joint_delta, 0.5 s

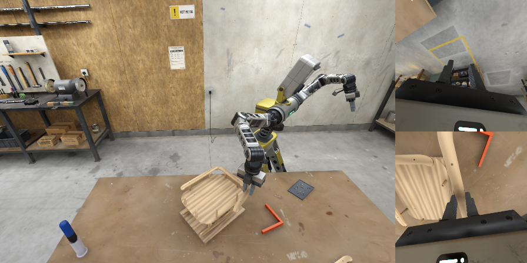R joints 23 113 -39 61 -67 88 43, 223 -712 265, -2 -3 -100, 100 10 -2, 20. L joints 147 65 -114 116 103 -91 -125, 406 289 386, 41 4 -91, -12 99 0, 36. Torso joints 379. Base. Camera 502 -1285 944, -62 60 -51, 71 70 -4

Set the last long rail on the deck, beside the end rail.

R515475499434461518080480 L500500500500500500500500 B500500500
